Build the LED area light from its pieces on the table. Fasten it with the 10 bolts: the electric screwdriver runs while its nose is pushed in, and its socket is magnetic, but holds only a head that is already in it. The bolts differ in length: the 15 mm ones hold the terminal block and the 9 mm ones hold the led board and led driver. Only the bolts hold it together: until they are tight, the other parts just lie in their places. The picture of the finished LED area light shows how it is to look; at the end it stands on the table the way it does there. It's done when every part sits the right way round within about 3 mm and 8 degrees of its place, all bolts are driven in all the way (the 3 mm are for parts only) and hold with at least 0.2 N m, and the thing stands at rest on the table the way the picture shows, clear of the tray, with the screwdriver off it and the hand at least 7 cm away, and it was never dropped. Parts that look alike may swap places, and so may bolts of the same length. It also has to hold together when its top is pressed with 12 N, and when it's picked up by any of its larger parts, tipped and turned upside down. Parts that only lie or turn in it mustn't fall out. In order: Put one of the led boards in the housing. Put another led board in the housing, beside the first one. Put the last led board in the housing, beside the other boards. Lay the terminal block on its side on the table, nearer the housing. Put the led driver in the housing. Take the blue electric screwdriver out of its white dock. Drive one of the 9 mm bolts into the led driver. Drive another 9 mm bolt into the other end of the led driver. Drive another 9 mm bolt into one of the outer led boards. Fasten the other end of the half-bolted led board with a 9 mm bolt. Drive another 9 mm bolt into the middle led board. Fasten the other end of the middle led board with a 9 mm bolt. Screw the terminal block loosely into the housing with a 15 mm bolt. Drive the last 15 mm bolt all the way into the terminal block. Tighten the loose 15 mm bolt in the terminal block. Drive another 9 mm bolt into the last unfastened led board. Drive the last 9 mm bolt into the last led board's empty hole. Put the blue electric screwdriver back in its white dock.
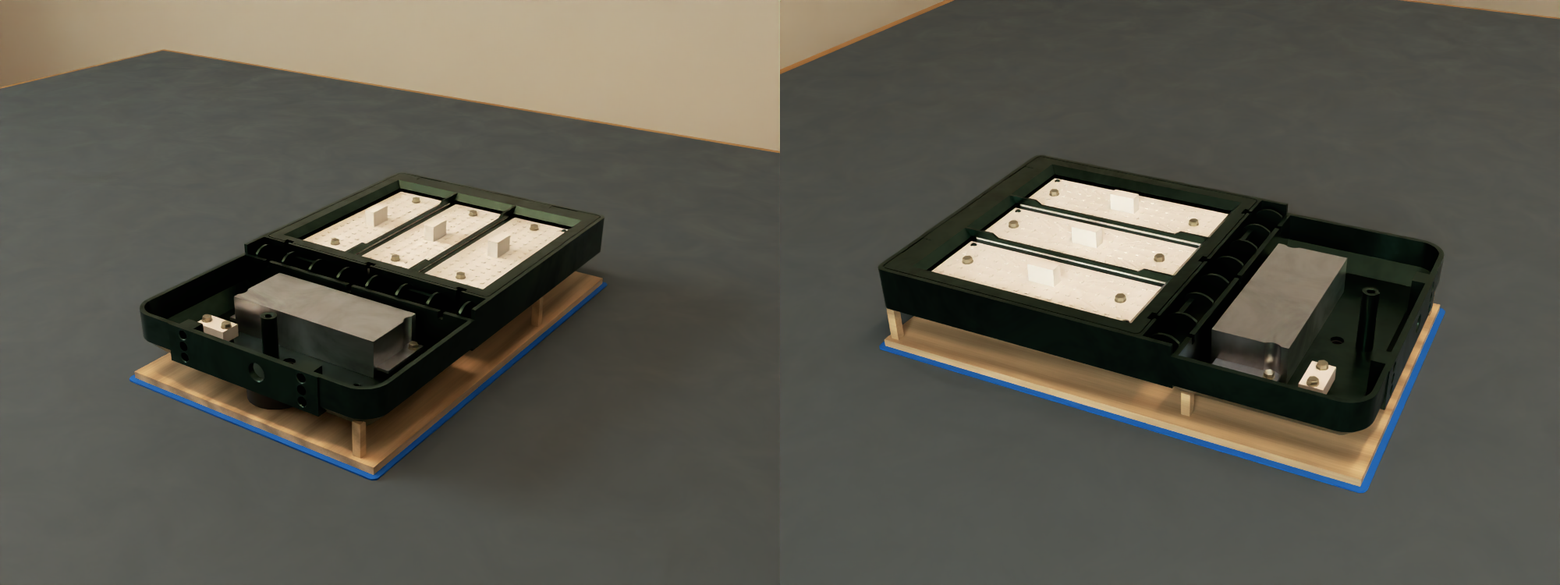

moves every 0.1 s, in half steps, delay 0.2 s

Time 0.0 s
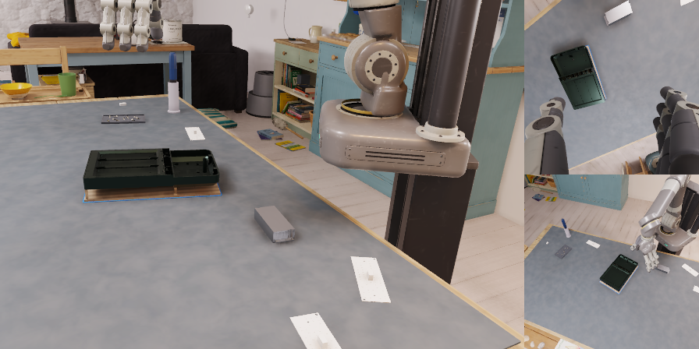C522 R442527488503600501490501401152t500408676i530590678m500590678r470590678e538446514

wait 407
Ri500504498r500504498
Ri500515493r500515493
Ri500524487r500524487
Ri500528483r500528483
Ri500522484r500522484
Ri500512490r500512490
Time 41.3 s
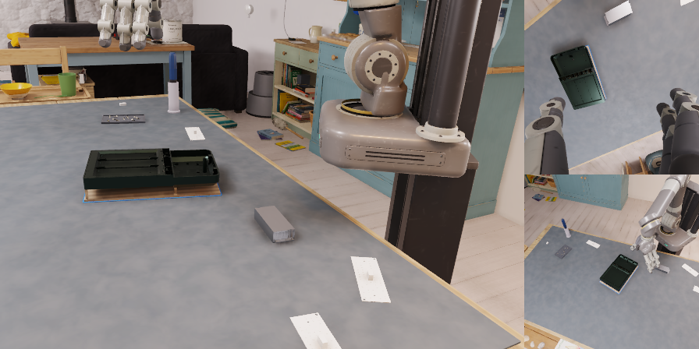C522 R442527488503600501490501401152t500408676i530612667m500590678r470612667e538446514

hold
Ri500505496r500505496
Ri500503497r500505496
Ri500505496
Ri500502498r500501499
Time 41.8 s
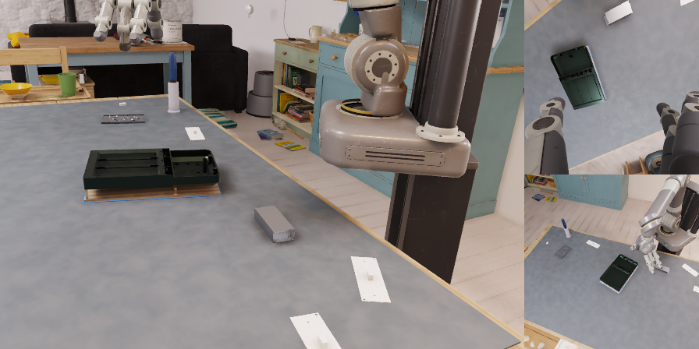C522 R442527488503600501490501401152t500407676i530623658m500590678r470624658e538446514

Ri500501499
hold
hold
Rr500502498
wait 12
R502500499t500503500m500497500r500502498
R509508489500508500500t500503501m500496501
R518516478500518500500t500508503i500495505m500486504r500499501
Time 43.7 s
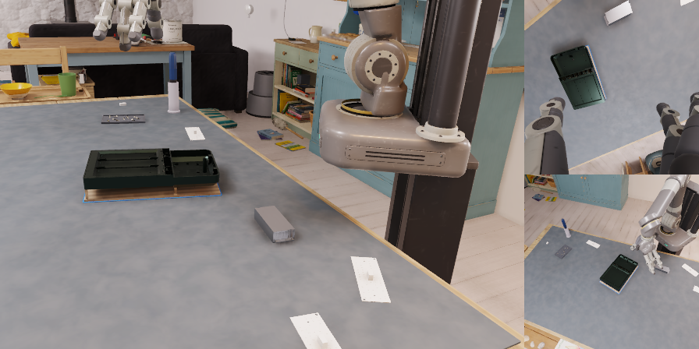C522 R442527488503600501490501401152t500408676i530624657m500590678r470623659e539446514

R531526463500528500500t500515505i500493506m500476506r500496503
R541536450498536501500t500518505i500493506m500472506r500492506
R551542441498544501500t500518504i500492506m500474503r500491507
R556546437498548501500t500513502i500492506m500483501r500492506
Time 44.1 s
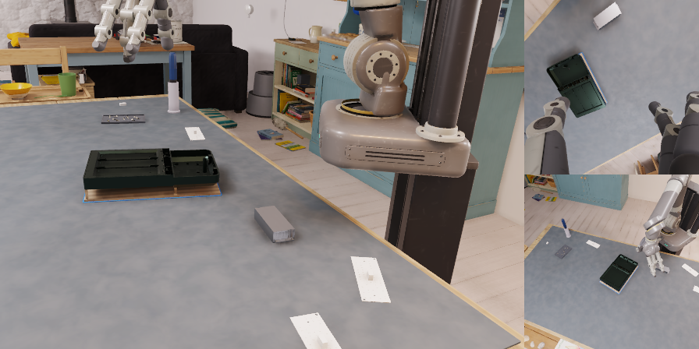C522 R448532481503600500469501405124t500421680i530619662m500568684r470618663e542445513

R556548437498550501500t500510500i500492506m500489499r500492505
R558550436498550501500t500509499i500492505m500493498r500492505
R557550434498550501500t500510498i500492505m500492497r500492505
R555550435498550501500t500511497i500492505m500491496r500492505
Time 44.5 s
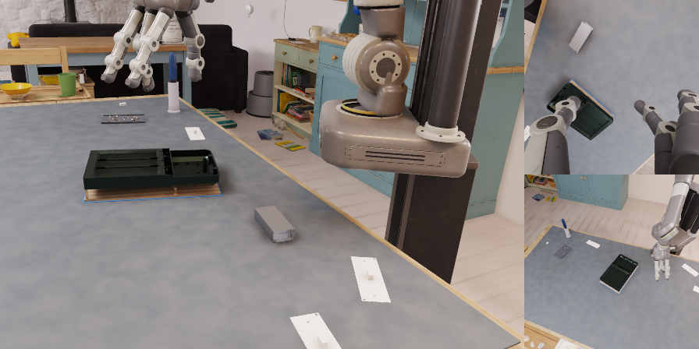C522 R461543468502600498436500423091t500434682i530610669m500549684r470608670e547444511

R554552438499550502500t500518495i500492505m500480492r500492504
R554552438499550502500t500524494i500492504m500479492r500494503
R554550436498550501500t500521494i500496502m500483493
R553550434498550501500t500520494i500497501m500487495r500495502
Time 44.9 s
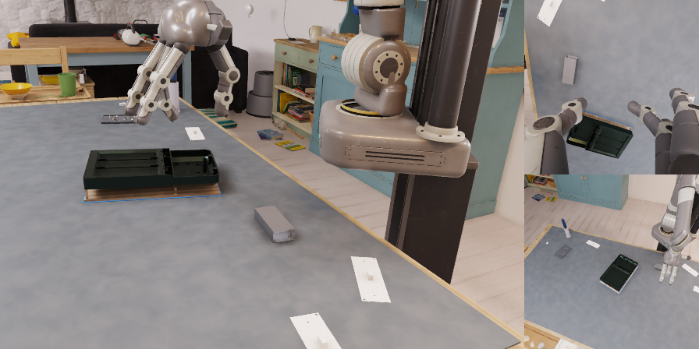C522 R474555454500600498411499454055t500452678i530600675m500530676r470598675e547444509

R553550434497550503500i500497501r500496501
R554548436497550503500t500510496i500498501m500492496r500497501
R554548438498552501500t500506497i500498501r500499500
R554552436498552501500t500489498i500521487m500510490r500523487
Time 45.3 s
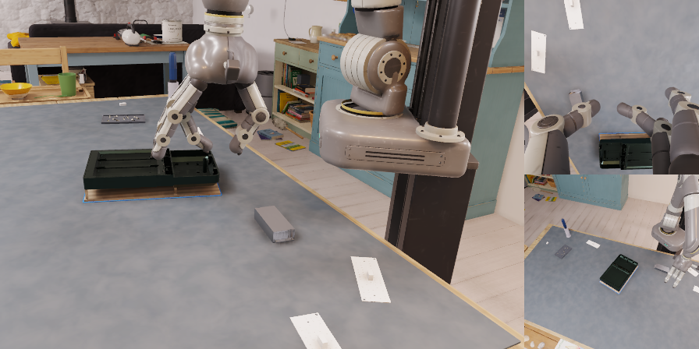C522 R487566440497600497400497491023t500471672i530596676m500517671r470594677e543446504

R556552431499550502500t500496491i500523486m500513493
R558550428499550502500t500499489m500511492
R558548430498550501500i500514489r500514489
R557548434498550501500r500510492
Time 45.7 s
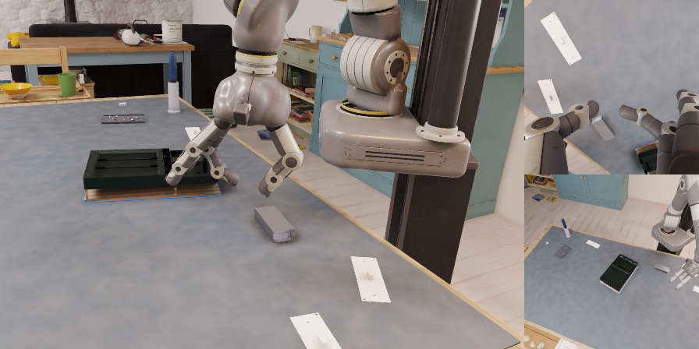C522 R500578425496600499405496530034t500469665i530617664m500526662r470615665e537450493

R556548437499550502500t500500498
R554548438501552502500t500498501i500504496
R554548438501552502500t500500499
R554548438498550501500t500500499
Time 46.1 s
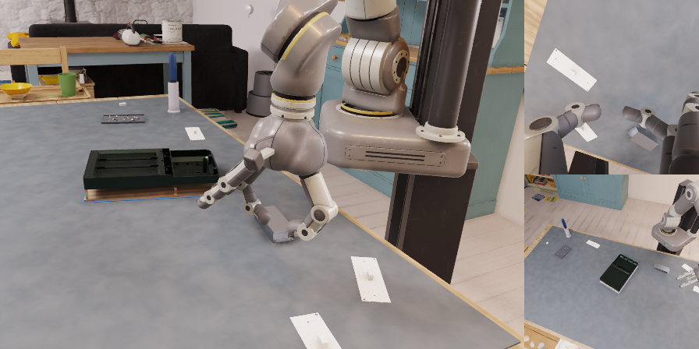C522 R513589411495600502424495565032t500471659i530622660m500527660r470625657e534456478

R554548436498550501500i500504496
R552550436501548502500i500503497
R546552446501542502500
R538552459498532501500
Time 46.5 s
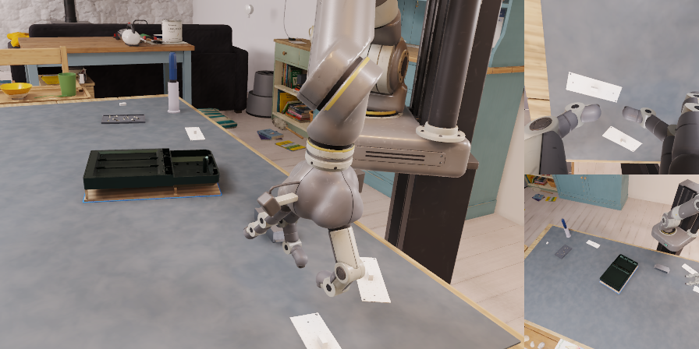C522 R526600396495600505454493589032t500471658i530621660m500527660r470625657e536464462

R521546479498518501500i500503497
R507540496
R500524500
R501508502i500503497
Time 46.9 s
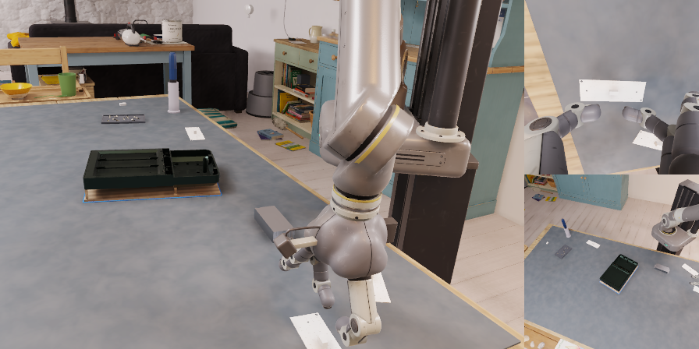C522 R532610390495600506469493595032t500471658i530620661m500527660r470625657e538471453

hold
Ri500503497
Ri500503497
Ri500503497
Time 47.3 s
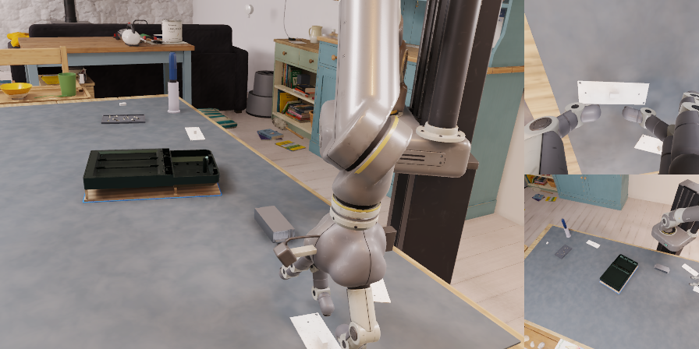C522 R532612391495600505469493595032t500471658i530617664m500527660r470625657e538472452

Ri500503497
Ri500504496
hold
Ri500506495
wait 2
Ri500505496
Ri500505496
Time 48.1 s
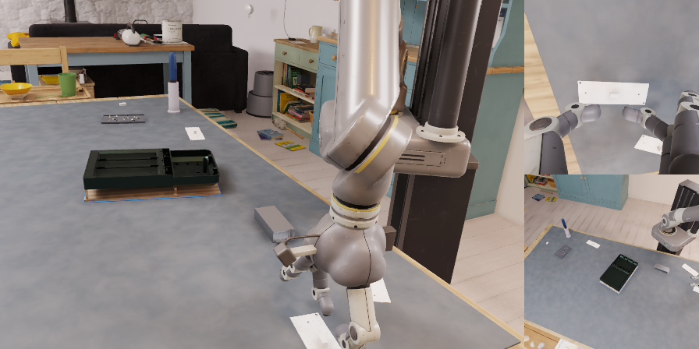C522 R532612391495600505469493595032t500471658i530618663m500527660r470625657e538472452

Ri500505496
Ri500504496
Ri500503497
hold
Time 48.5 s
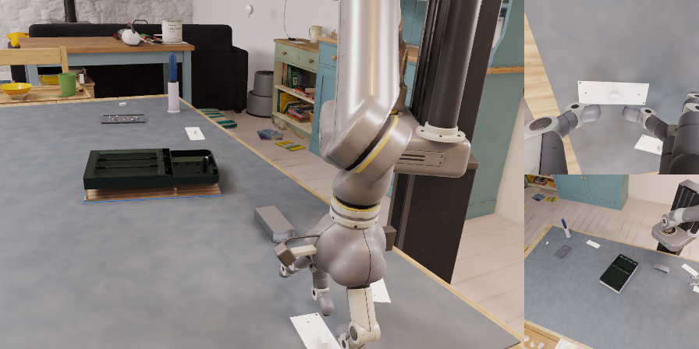C522 R532612391495600505469493595032t500471658i530622659m500527660r470625657e538472452

hold
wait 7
R496504501
R491514505498502501500
R487524506
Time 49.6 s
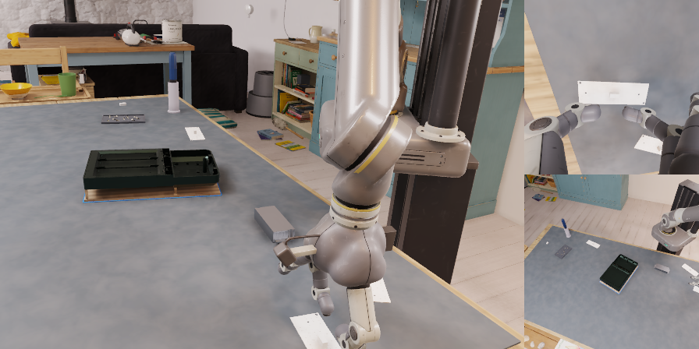C522 R532612391495600505469493595032t500471658i530624657m500527660r470625657e538472452

R487528506
R489528505499500498500
R493524504
R499518502
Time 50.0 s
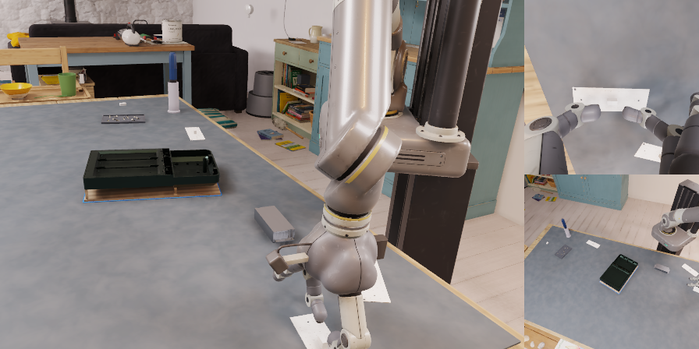C522 R529617392495600505469494595032t500471658i530624657m500527660r470625657e536475450

R500514500
R500508500
hold
Rt500499501
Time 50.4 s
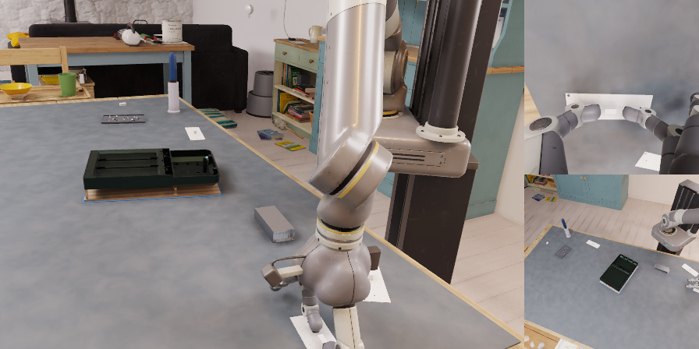C522 R528621392496600504469495595032t500472657i530624657m500527660r470625657e535476449

Rt500502501m500497500
Rt500504501m500495500
hold
Rm500495500
Rt500503501m500495500
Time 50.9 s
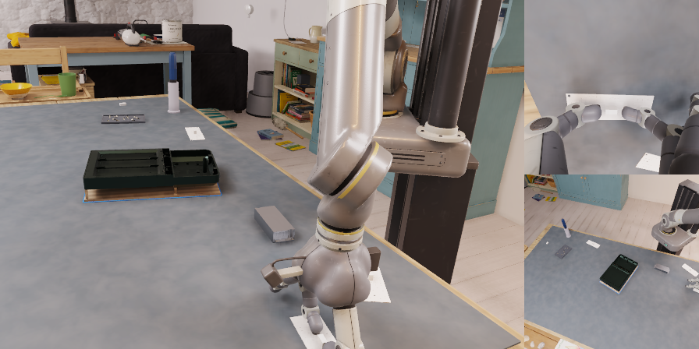C522 R528621392496600504469495595027t500474657i530624657m500524660r470625657e535476449

Rm500495500
Rt500497500m500495500
Rm500495500
Rt500499500m500499499
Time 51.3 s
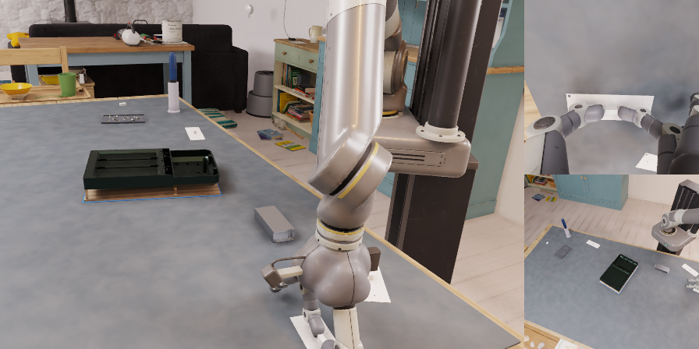C522 R528621392496600504469495595018t500477657i530624657m500518660r470625657e535476449

Rt500502500i500495504m500497498r500497503
Ri500493506r500494506
Rt500503500i500493506m500497499r500492507
Ri500492506r500492506
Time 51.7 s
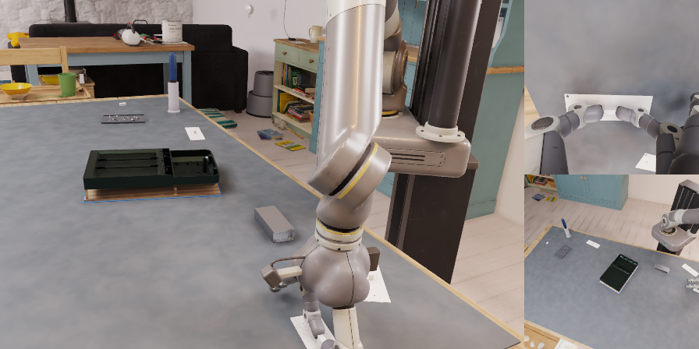C522 R528621392496600504469495595017t500476657i530622659m500516659r470624658e535476449

Rt500502500i500492506m500497499r500495504
Rt500502500i500492506r500497502
R500498500i500492505m500496499r500495503
R500496500t500502500r500496502
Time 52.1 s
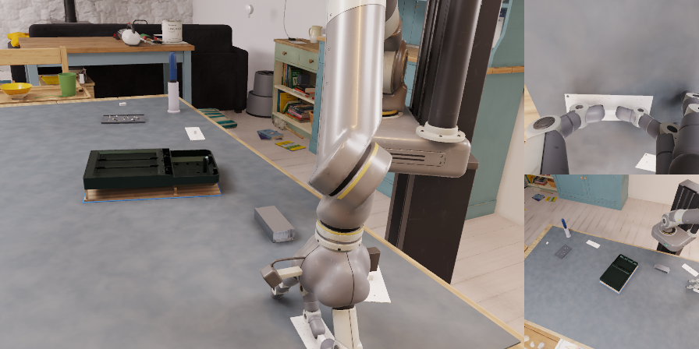C522 R528621392496600504469495595015t500478657i530613666m500516659r470615665e535476449

R500490500r500495503
R500486500t500503499i500497502m500496498r500494503
R500484500r500494504
R501482502t500503499
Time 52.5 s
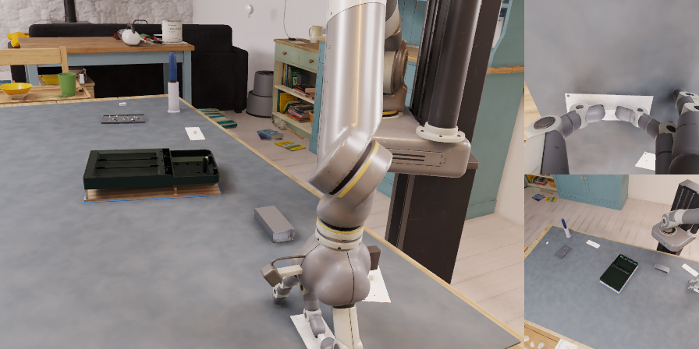C522 R528619392496600504469495595014t500478657i530606670m500515660r470610668e535475450

R501488502
hold
hold
hold
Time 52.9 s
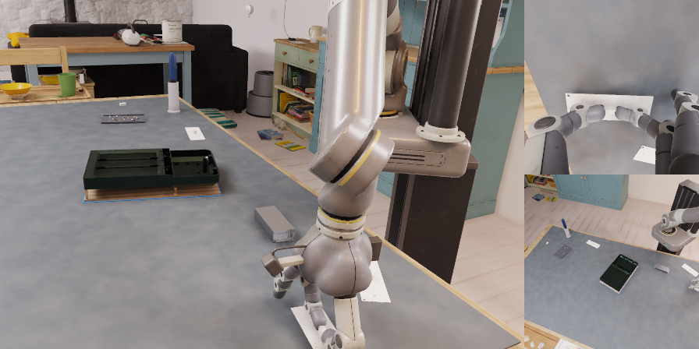C522 R528617392496600504469495595014t500478657i530604672m500515660r470604672e536474451

R500498500
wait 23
Rm500496499
hold
R500496500
R498486501m500496498
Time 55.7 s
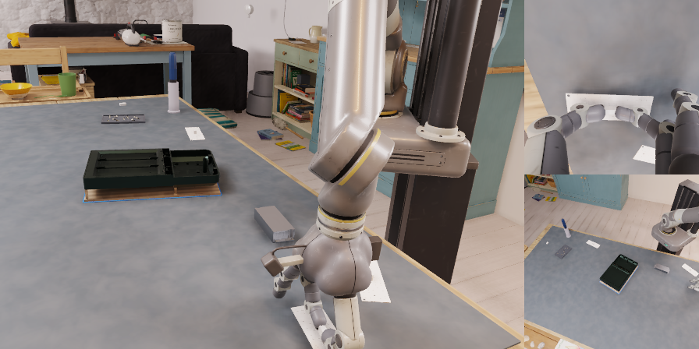C522 R528616392496600504469495595014t500478657i530604672m500515660r470604672e536474451

R490482514500506500500
R475486535500514500500
R460488554500520500500
R448488568500524500500
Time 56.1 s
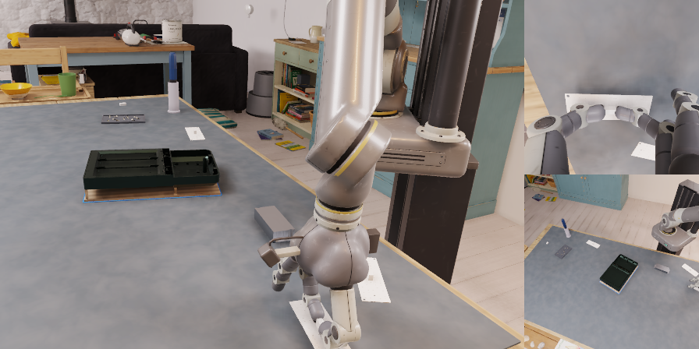C522 R526614395496600505474495597014t500478657i530604672m500515660r470604672e535471454

R440488577500528500500e474474546
R436486578502530499500
R434486579502530499500
R438488577500528500500
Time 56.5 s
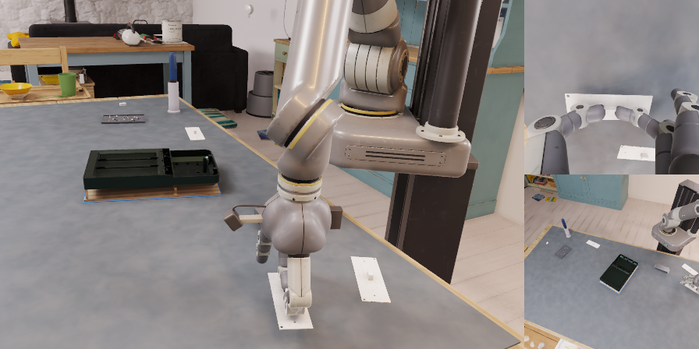C522 R513611411497600505495495600014t500478657i530604672m500515660r470604672e531465464

R437490582500528500500
R435488582502530499500
R435488582502530499500
R437488580502530499500
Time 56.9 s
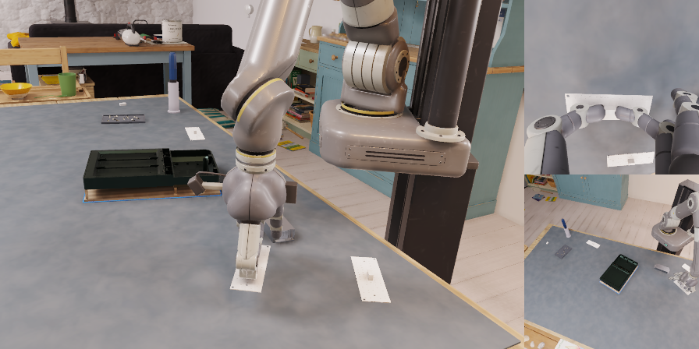C522 R498608428498600506518495598014t500478657i530604672m500515660r470604672e527461474

R437488580501530502500
R438488577501528502500
R438488577502528499500
R440490579502530499500
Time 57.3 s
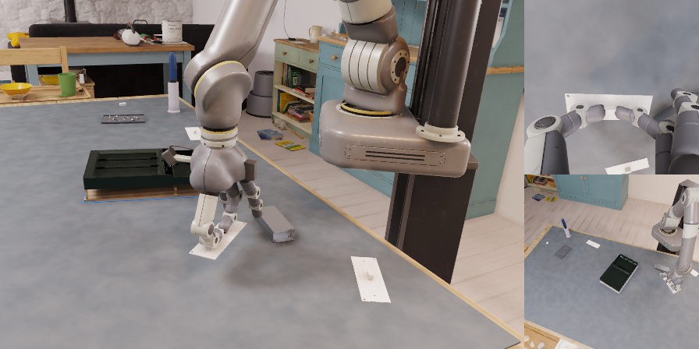C522 R484606445499600506540495592014t500478657i530604672m500515660r470604672e523458482

R440490579500530500500
R440488579500530500500
R437486580501530502500e479500536
R436486578502528501500
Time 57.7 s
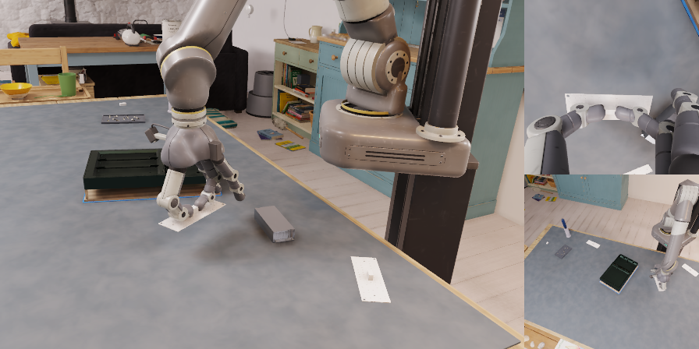C522 R470603462502600506560495580014t500478657i530604672m500515660r470604672e519457489

R438486579502528499500
R438486579500530500500
R437486580500530500500
R435488581501530502500
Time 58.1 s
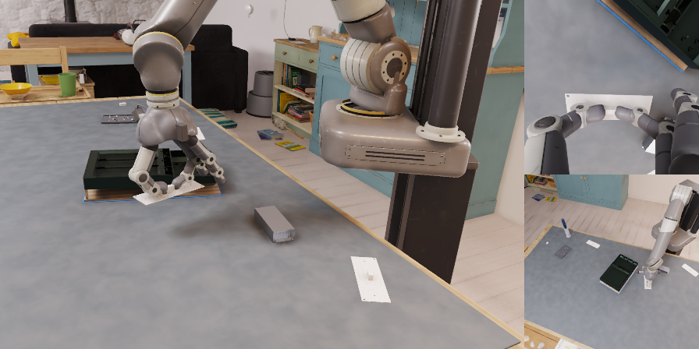C522 R456600479503600506576494564014t500478657i530604672m500515660r470604672e514458496

R434492579501530502500
R437494580500528500500
R437498580500528500500
R437504580501530502500
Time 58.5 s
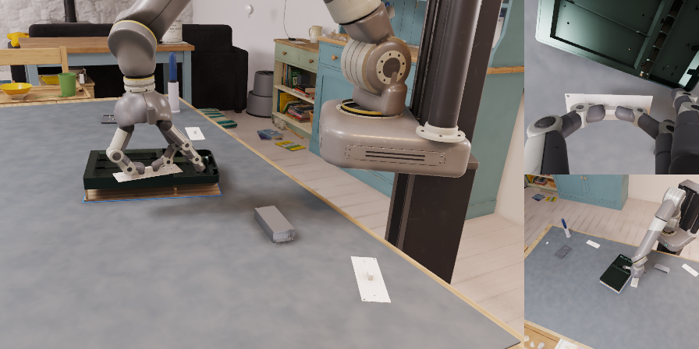C522 R441598497504600505589494545014t500478657i530604672m500515660r470604672e507462501

R443508574501528502500
R452512563501522502500
R467520543501516502500
R486528521
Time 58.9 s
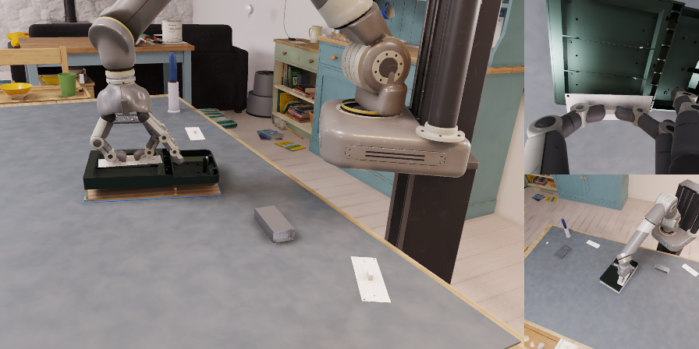C522 R428599512505600504596494526014t500478657i530604672m500515660r470604672e498468506

R497524505
R502512499
Re500500506
hold
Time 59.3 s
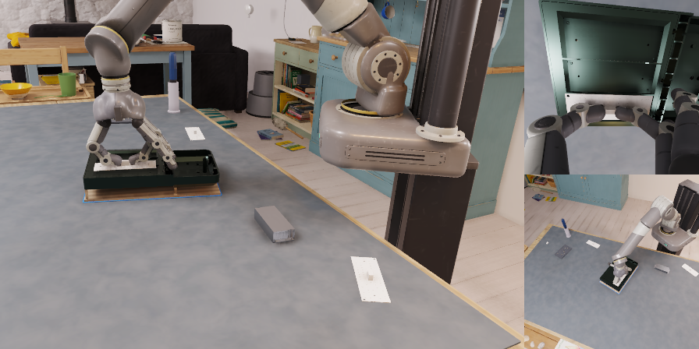C522 R426604515504600504597495523014t500478657i530604672m500515660r470604672e495471506

hold
hold
hold
hold
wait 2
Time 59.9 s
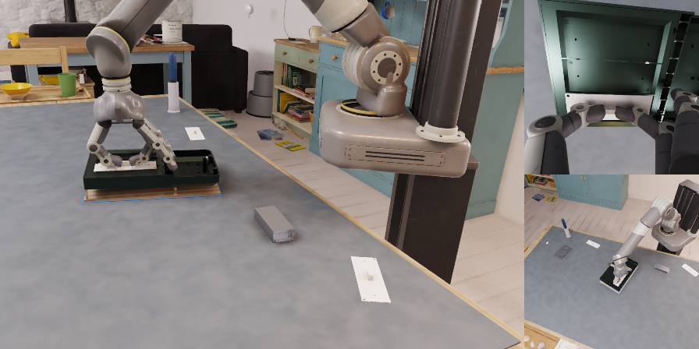C522 R426604515504600504597495523014t500478657i530604672m500515660r470604672e495471507

hold
R500500500499500498500
hold
hold
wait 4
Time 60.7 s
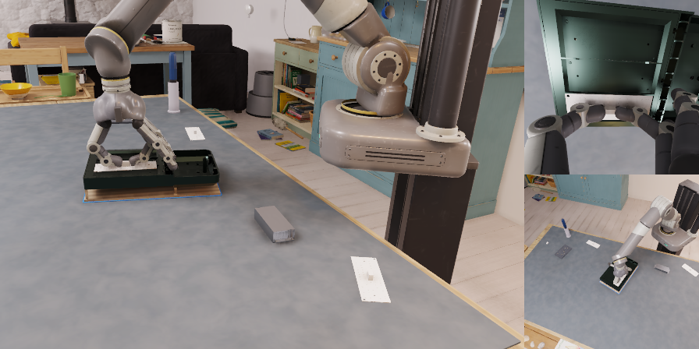C522 R426604515505600504597494523014t500478657i530604672m500515660r470604672e495471507

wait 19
R502500499
R505504496501500502500
R505510494
R505516496
R502516499
hold
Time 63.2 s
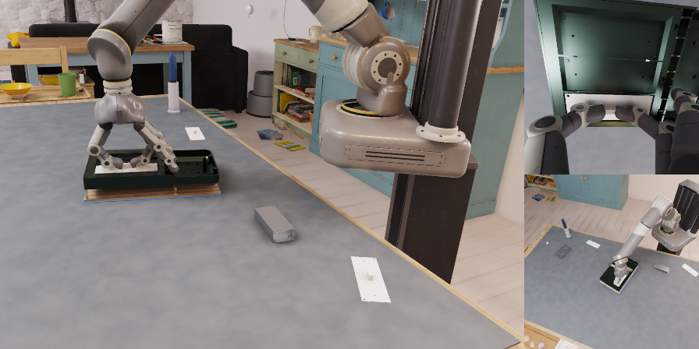C522 R427606514504600504597495523014t500478657i530604672m500515660r470604672e494471507

hold
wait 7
R499500498501502502500
hold
hold
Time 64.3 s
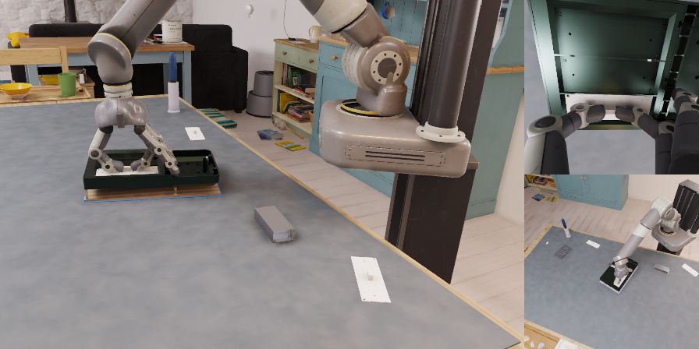C522 R427607514504600504597495523014t500478657i530605672m500515660r470605671e494472506

hold
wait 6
R500504500
R500506500
R499508498498498501500
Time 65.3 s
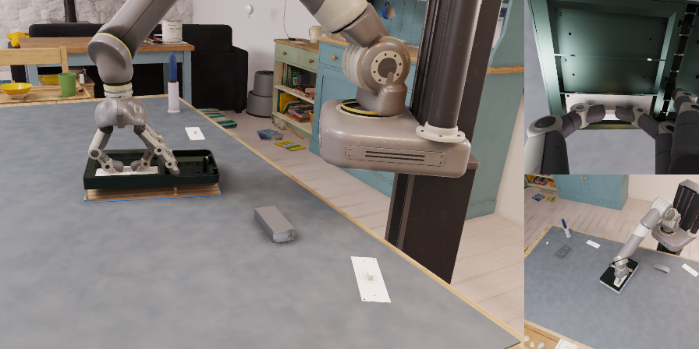C522 R427607514504600504597495522014t500478657i530605672m500515660r470606671e494472506

R499508498
R500508500
Rt500502499m500497498r500498501
R502504499t500501500i500499500m500499500r500499500
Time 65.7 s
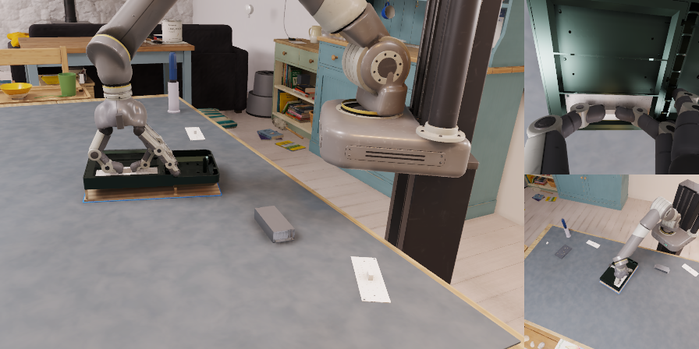C522 R427608514505600504597494523014t500478657i530606671m500515660r470607670e493473506

Rt500499500m500501500
R501502502t500497500m500502500
R500500500t500496500i500499501m500503500r500499501
Rt500495500m500505499
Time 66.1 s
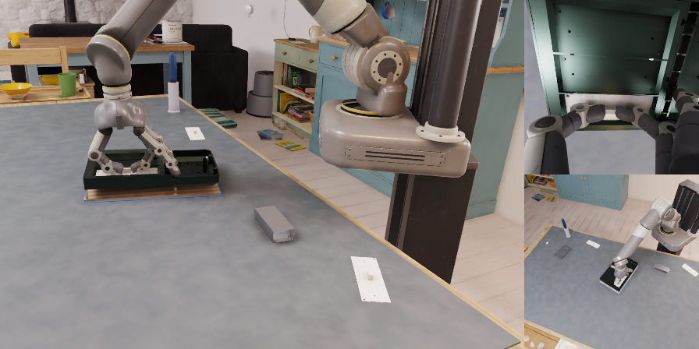C522 R427608514505600504597494523015t500478658i530606670m500516661r470607670e493473506

Rt500495500i500509494m500508500r500509494
Rt500497500i500515490r500511493
Ri500515489r500516488
Ri500511492
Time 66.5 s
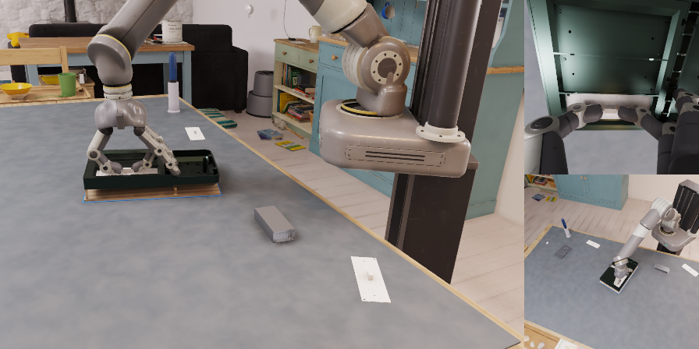C522 R427608514504600504597495523026t500473657i530610668m500522660r470611668e494472507

hold
Ri500504496r500504496
hold
Rr500504496
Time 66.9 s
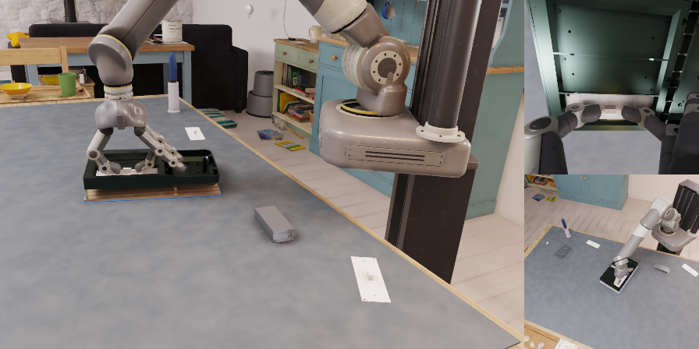C522 R427608514504600504597495523030t500472657i530623659m500525660r470621660e494472507

Rr500505496
hold
Rr500503497
hold
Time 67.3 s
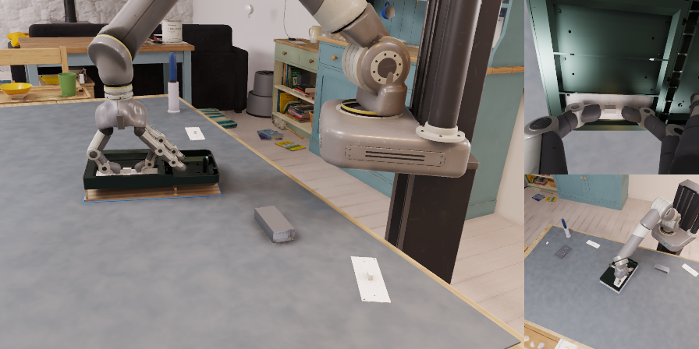C522 R427608514504600504597495523030t500472657i530625657m500525660r470624657e494472507

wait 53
R501498502
R500482500
R502464501
R504456513500496500500
